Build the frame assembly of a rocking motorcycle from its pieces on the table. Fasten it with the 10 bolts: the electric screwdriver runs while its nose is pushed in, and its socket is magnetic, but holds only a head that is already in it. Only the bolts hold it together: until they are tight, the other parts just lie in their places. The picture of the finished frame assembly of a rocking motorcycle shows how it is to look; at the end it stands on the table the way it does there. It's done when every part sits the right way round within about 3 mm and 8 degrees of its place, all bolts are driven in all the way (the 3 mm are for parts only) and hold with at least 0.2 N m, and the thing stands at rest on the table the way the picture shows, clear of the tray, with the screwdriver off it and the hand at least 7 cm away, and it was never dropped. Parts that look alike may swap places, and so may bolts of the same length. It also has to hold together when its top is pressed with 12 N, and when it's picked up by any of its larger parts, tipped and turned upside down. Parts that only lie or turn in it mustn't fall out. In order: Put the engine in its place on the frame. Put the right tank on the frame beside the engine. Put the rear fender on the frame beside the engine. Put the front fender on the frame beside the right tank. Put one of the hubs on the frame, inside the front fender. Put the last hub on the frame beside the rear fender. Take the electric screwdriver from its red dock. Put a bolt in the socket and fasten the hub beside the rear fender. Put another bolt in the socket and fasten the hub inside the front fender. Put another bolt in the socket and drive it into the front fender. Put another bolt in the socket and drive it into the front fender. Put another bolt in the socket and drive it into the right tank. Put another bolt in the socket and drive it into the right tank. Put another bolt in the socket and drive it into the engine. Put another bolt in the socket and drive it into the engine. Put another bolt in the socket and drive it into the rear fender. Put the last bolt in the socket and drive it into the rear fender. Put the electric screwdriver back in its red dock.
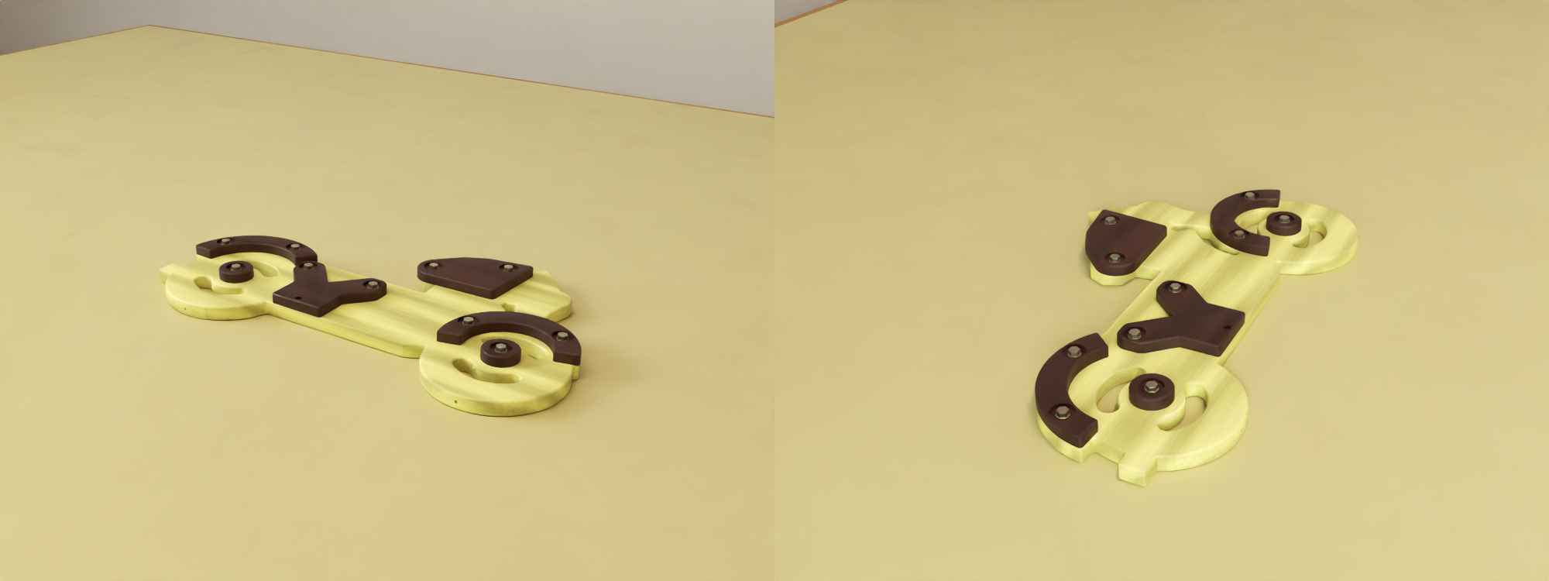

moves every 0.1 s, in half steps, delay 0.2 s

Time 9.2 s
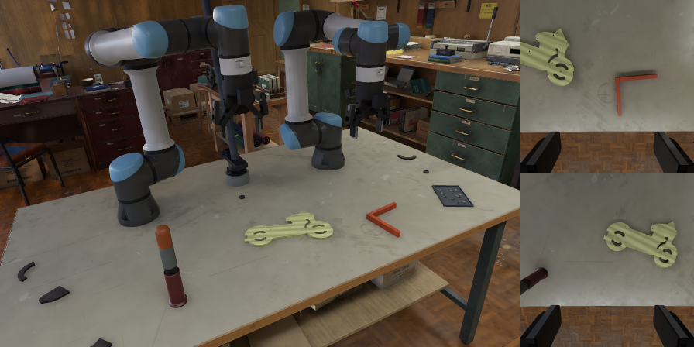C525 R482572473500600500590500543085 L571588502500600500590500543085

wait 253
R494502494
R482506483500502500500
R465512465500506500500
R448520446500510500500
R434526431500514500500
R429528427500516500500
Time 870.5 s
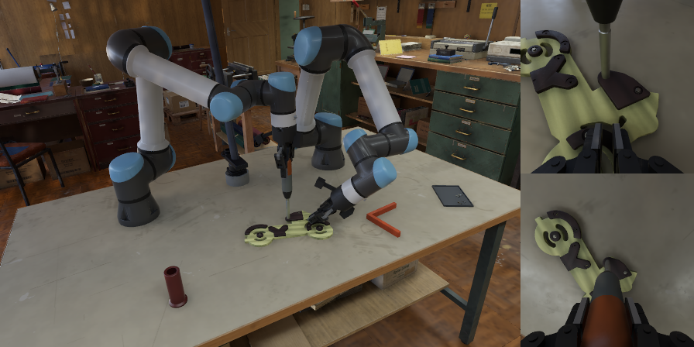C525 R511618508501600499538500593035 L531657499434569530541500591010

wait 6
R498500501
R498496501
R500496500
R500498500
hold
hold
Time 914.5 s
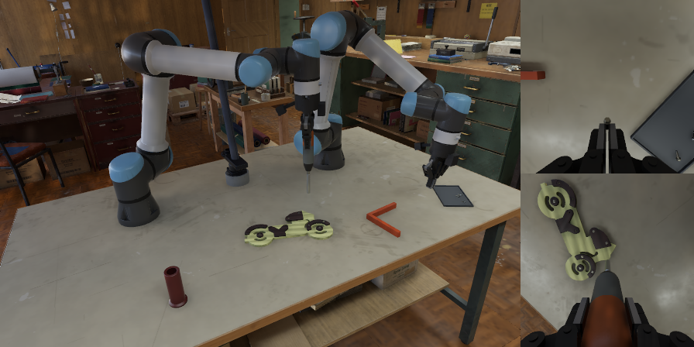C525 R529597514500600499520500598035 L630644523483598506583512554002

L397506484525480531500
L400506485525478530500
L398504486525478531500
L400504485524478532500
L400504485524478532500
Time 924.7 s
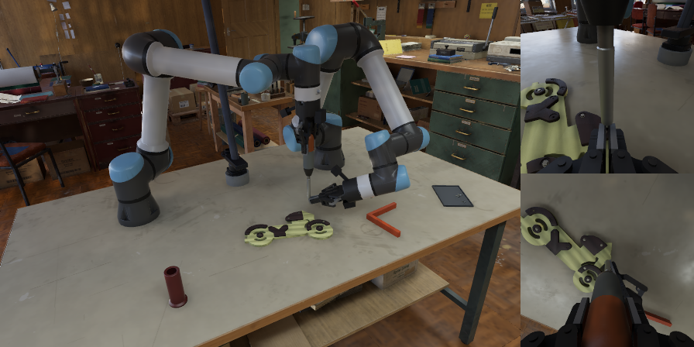C525 R529601514500600500556500583035 L533648513409535523525500597002

hold
hold
R500498500
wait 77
L500500500500500500504
hold
hold
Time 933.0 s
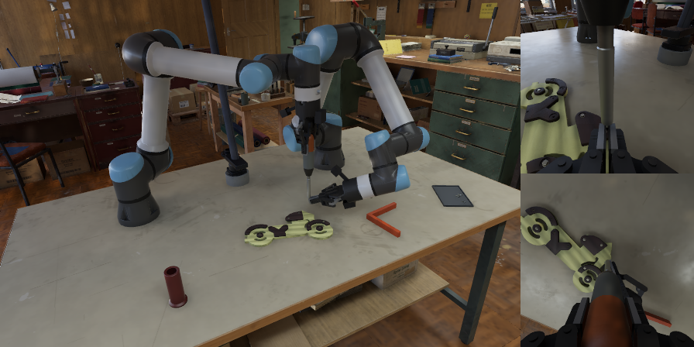C525 R529601514500600500559500581035 L533648513409535523525500597002

hold
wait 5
R488498502 L511500496
R473500503 L527500491499502498500
R457508485 L521506474495508485500
R444518460 L502514455488514466500
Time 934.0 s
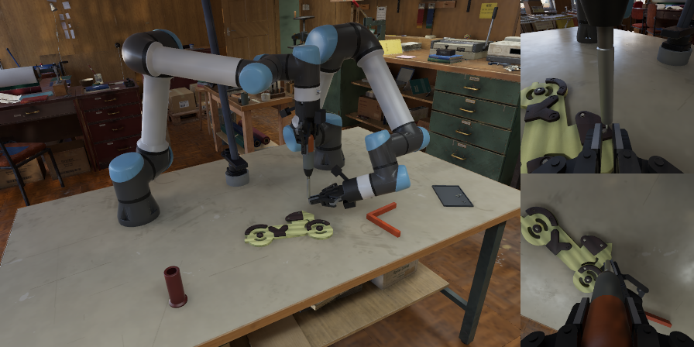C525 R529601514500600500559500581035 L534648513409535523525500597010

R437524439 L480520448486520454500
R437528433 L468524450486520452500
R446530440498500501500 L473528463488514464500
R459528453 L485530480490508478500
R476522472 L494528494
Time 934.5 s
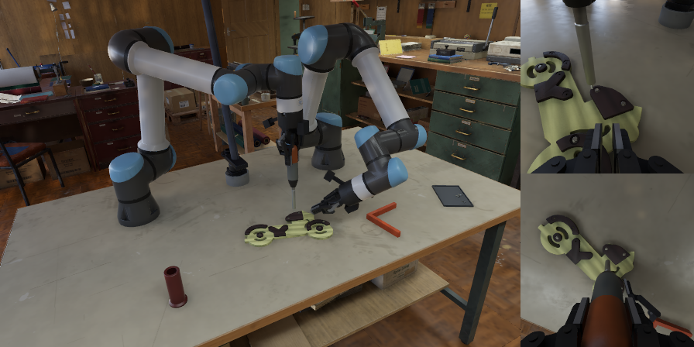C525 R514607503501600500559499581035 L533652502427561530538500593010

R490516489 L497522499
R499508496 L500512500
L500510500499500498500
hold
hold
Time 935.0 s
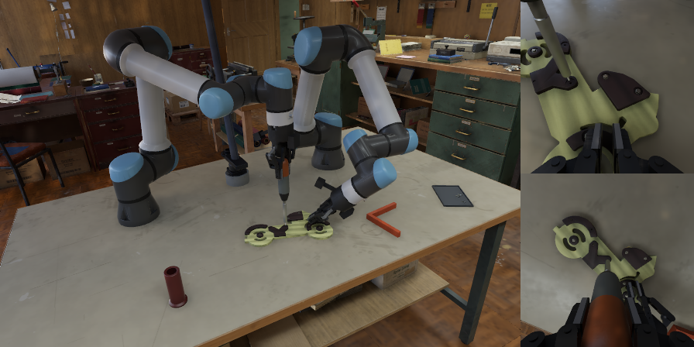C525 R508613496501600499559500581035 L531657499434569530541500591010

hold
hold
hold
hold
hold
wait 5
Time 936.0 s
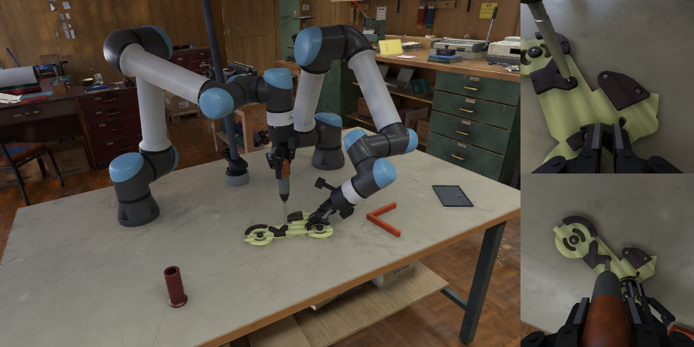C525 R508613496500600499559500581035 L531657499434569530541500591010

hold
hold
hold
hold
hold
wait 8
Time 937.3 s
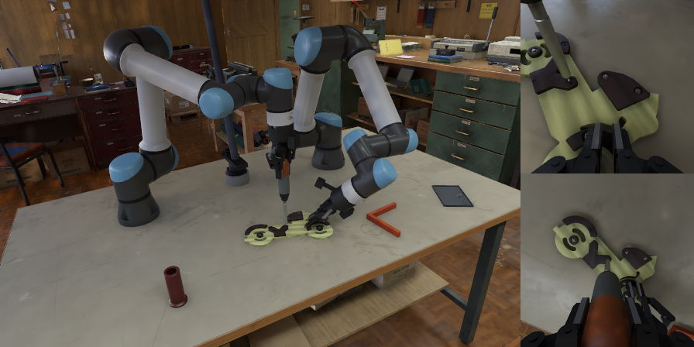C525 R508613496500600499559500581035 L531657499434569530541500591010

hold
hold
hold
hold
hold
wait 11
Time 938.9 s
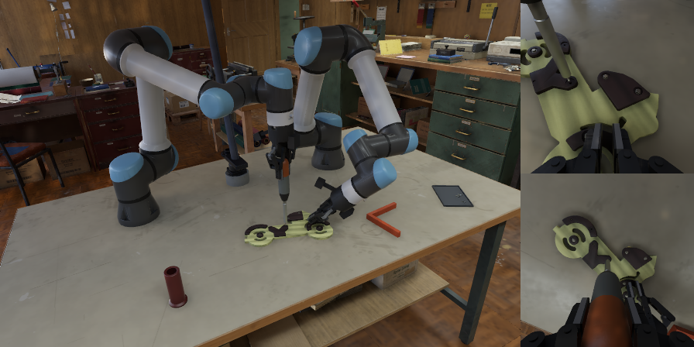C525 R508613496500600499559500581035 L531657499434569530541500591010

hold
hold
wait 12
R500500500
R500504500
R500508500
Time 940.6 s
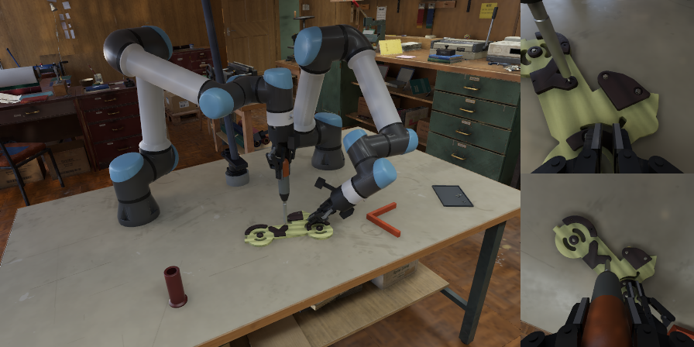C525 R508613496501600499559500581035 L531657499434569530541500591010

R500508500
R500506500
hold
hold
hold
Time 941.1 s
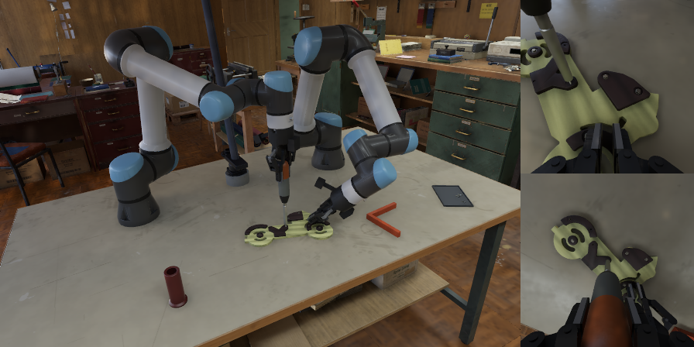C525 R508615496501600499559500581035 L531657499434569530541500591010

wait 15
R500500500
R502502499
R502504499
R501504497
R500502500
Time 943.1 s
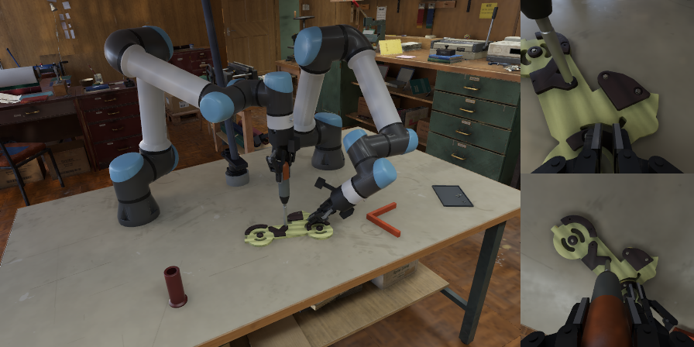C525 R508616496500600499559500581035 L531657499434569530541500591010

hold
R499502504
R499502503
R498502501
R497502499
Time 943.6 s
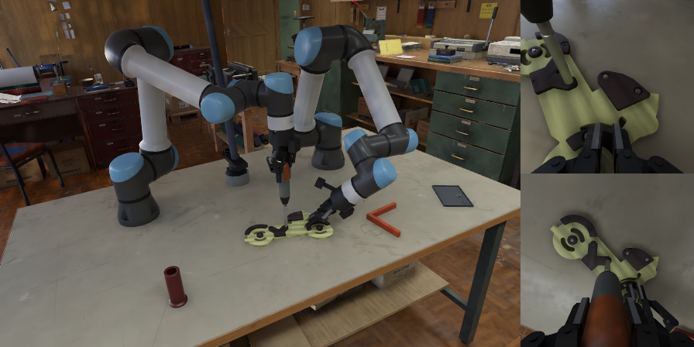C525 R508616496500600499559501581035 L531657499434569530541500591010

R499502498
R501502497
R502504499
R500506500
R500508500
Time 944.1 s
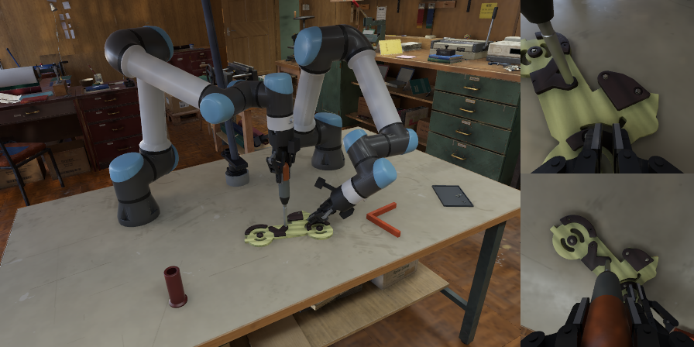C525 R508616496500600500559500581035 L531657499434569530541500591010

R500508500
hold
hold
hold
hold
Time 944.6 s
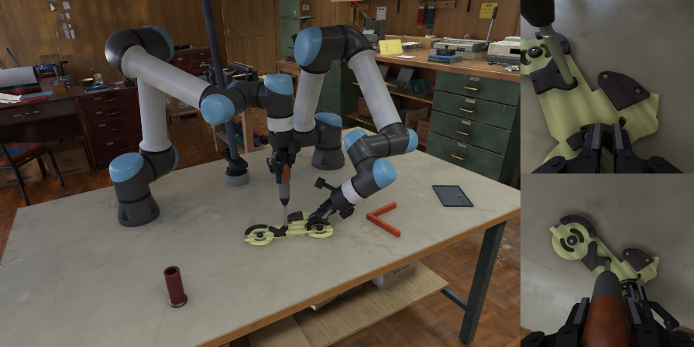C525 R508617496500600499559500581035 L531657499434569530541500591010

R500506500
hold
hold
hold
R500506500
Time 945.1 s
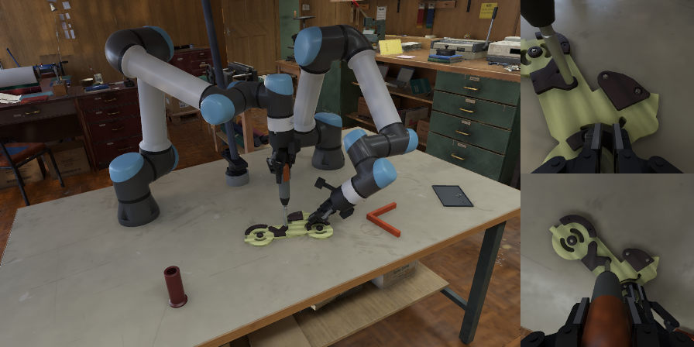C525 R508617496500600499559500581035 L531657499434569530541500591010

hold
hold
R500506500
hold
R500508500
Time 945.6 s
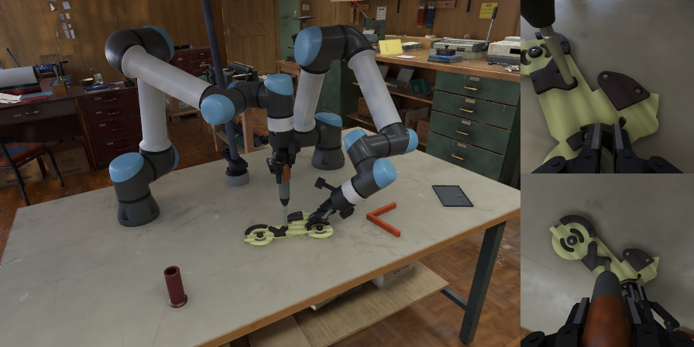C525 R508617496500600499558500581035 L531657499434569530541500591010

hold
hold
hold
hold
hold
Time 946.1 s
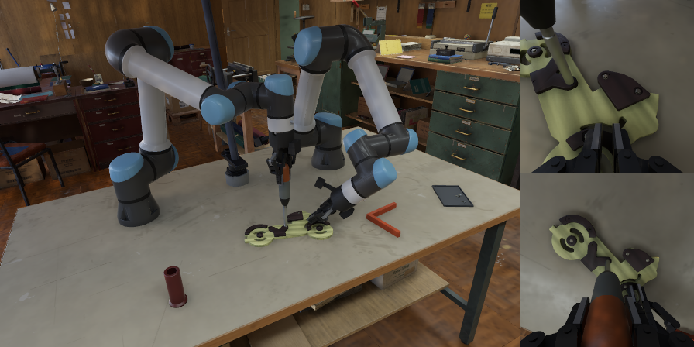C525 R508617496500600499558500581035 L531657499434569530541500591010

hold
hold
hold
hold
R500508500
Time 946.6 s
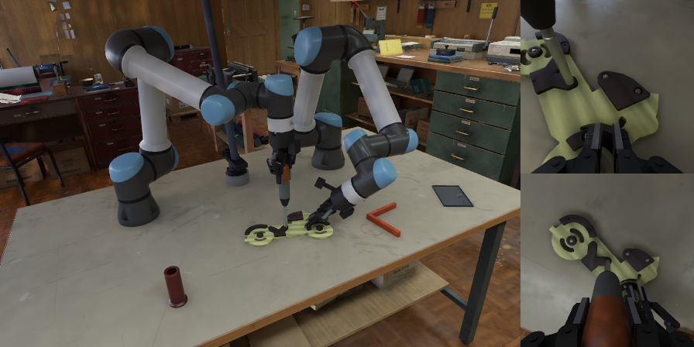C525 R508617496500600499558500581035 L531657499434569530541500591010

hold
hold
hold
hold
hold
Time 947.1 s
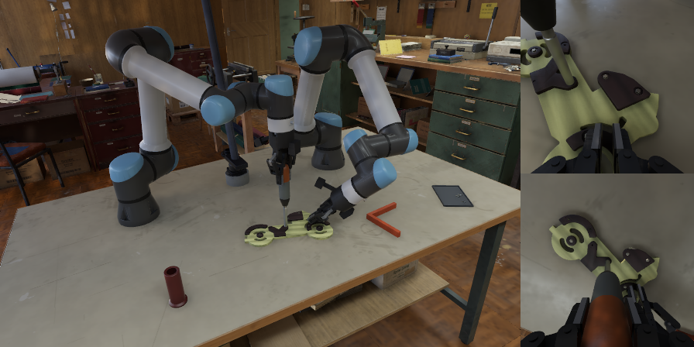C525 R508617496500600499558500581035 L531657499434569530541500591010

hold
hold
hold
hold
R498506501
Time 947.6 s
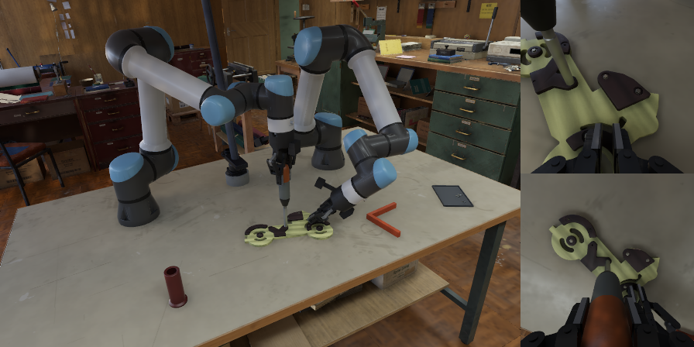C525 R508617496500600499558500581035 L531657499434569530541500591010

hold
hold
R500506500
hold
hold
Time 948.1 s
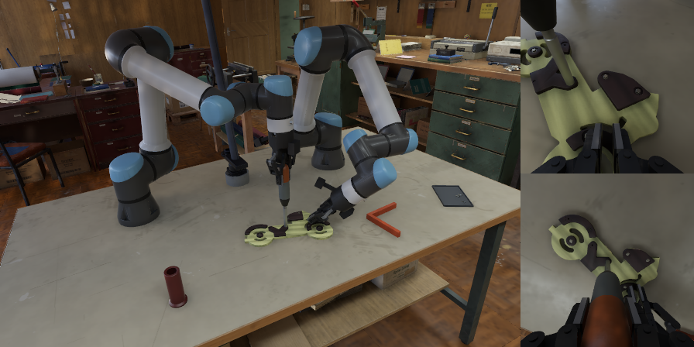C525 R508618496501600499558500581035 L531657499434569530541500591010

R500506500
hold
hold
R500506500
hold
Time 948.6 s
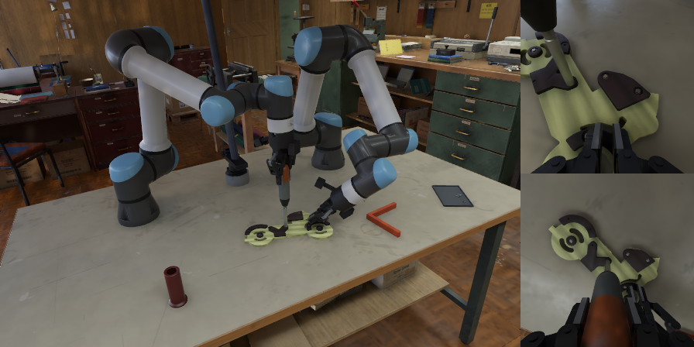C525 R508618496501600499558500581035 L531657499434569530541500591010

hold
hold
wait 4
R500500500
R500496500
R500496500
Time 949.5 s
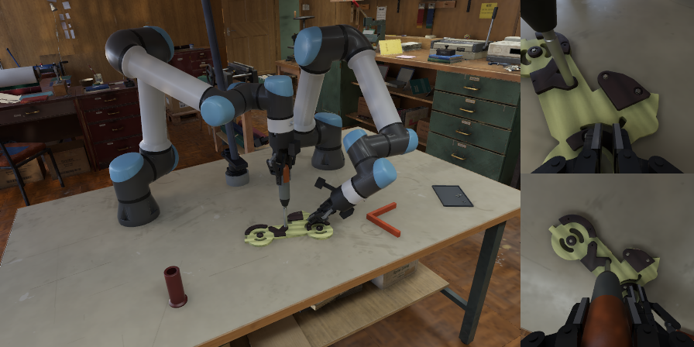C525 R508618496500600499558500581035 L531657499434569530541500591010

hold
hold
hold
hold
hold
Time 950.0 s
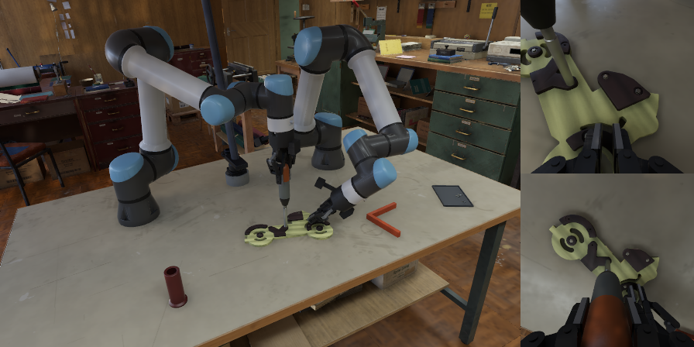C525 R508617496500600499559500581035 L531657499434569530541500591010

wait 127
R500494500
R500486500
R500476500
R500472500500496500500
R511462502500488500500 L501500502
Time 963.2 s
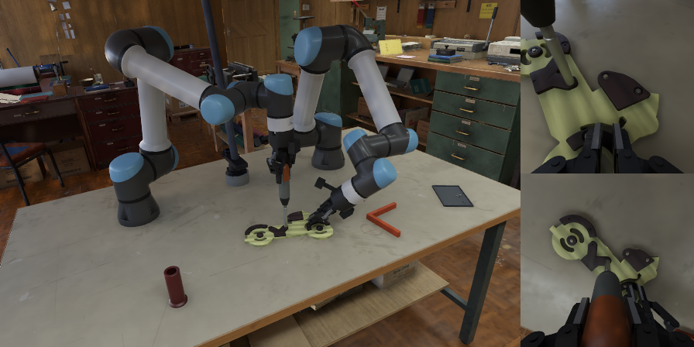C525 R508616496501600499559500581035 L531657499434569530541500591010

R527450510500476500500 L501484502501498497500
R544444517500466500500 L516462503506490494497
R558446521500460500500 L542444507511480488503
R560456522500462500500 L568446513515472482500
R553466518500470500500 L584462516520468478505
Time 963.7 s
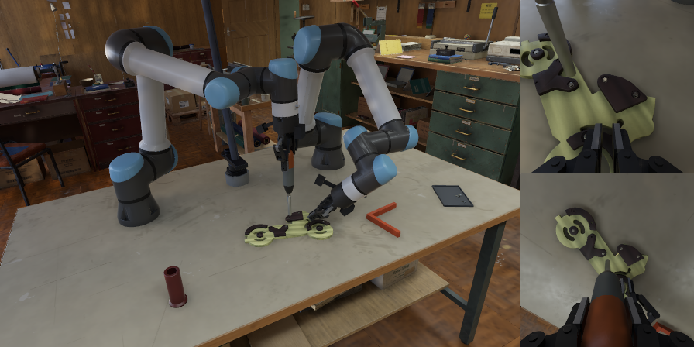C525 R515604498501600499541501591035 L534651500435570529536496593004

R541476514500478500500 L597478518522464478500
R528484507502486499500 L601488518524460477500
R514490504 L599496519526456476500
R506494500 L599502519526454476500
R502496499499500498500 L599504519525452475500
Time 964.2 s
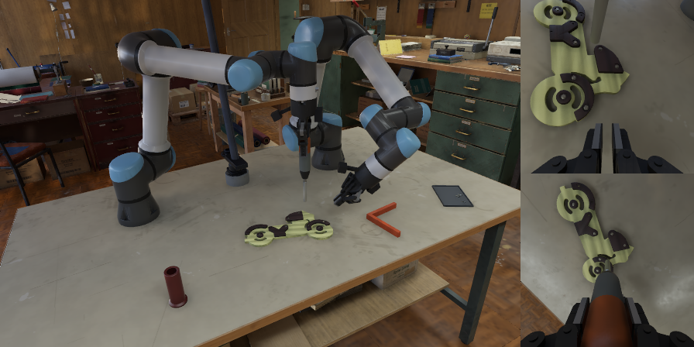C525 R526597502500600500520500598035 L558643504441578521501474597009

R500498500 L598504515525450475500
L598502515525446475500
L598502515525444475500
L599502517525444475500
L598502520523442475500
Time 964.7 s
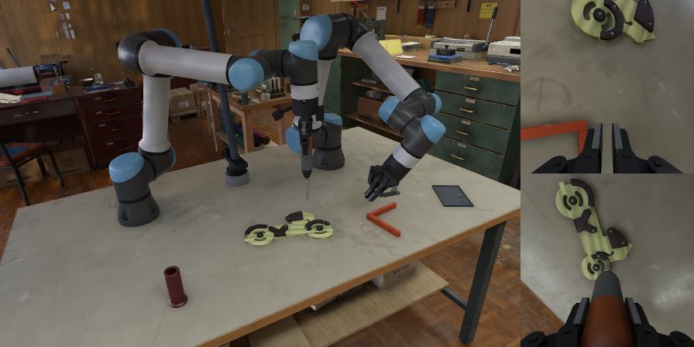C525 R527597502501600500520500598035 L584644509451586514450459576009

L598502520523440475500
L599504517521442476500
L599504517521442476500
L597502518519440476500
L597504518518440477500
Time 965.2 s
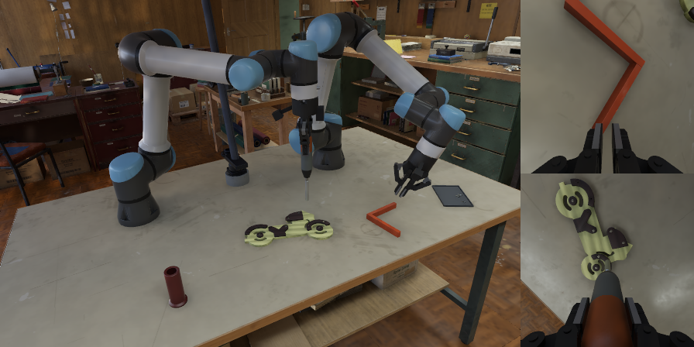C525 R527597502501600499520500598035 L608645513463592510414461534009

L599506519518440479500
L599506519516442480500
L599506517514444480500
L599510519514446480500
L601514518513450481500
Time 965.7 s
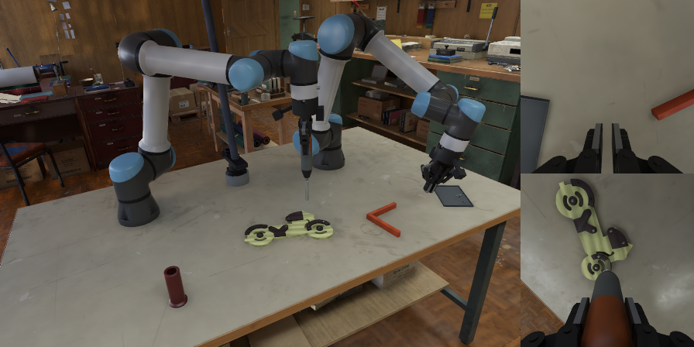C525 R527597502501600499520500598035 L637646519477597509406480472009

L594518517511454483500
L579524513508462487500
L556530509505474490500
L534530506504484492500
L513522502503492495500
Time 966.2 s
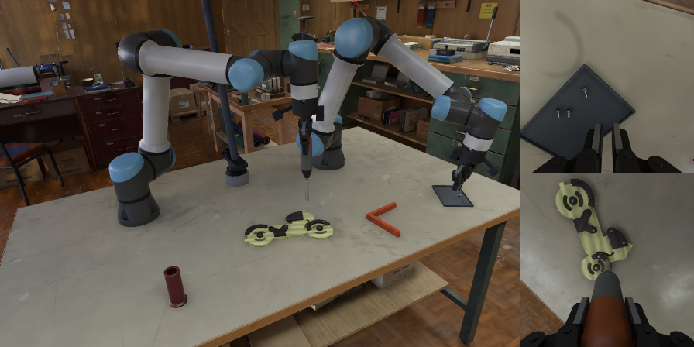C525 R527597502501600499520500598035 L661650523487599510425497434009

L503508501501496496500
L500502500
hold
hold
hold
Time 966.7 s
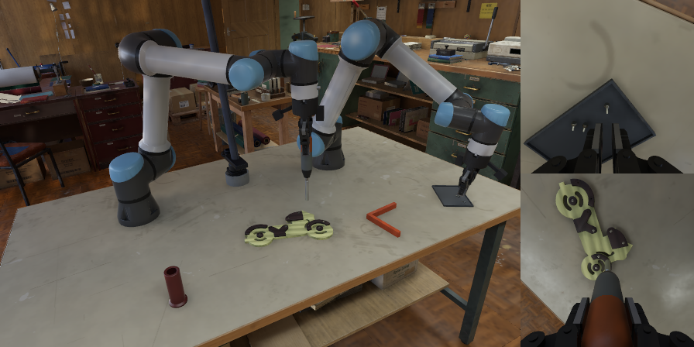C525 R527597502501600499520500598035 L664654524489599511429500430009

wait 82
L500502500
L500506500
L500510500500498500500
L500510500
L500510500500498500500
L500510500500498500500
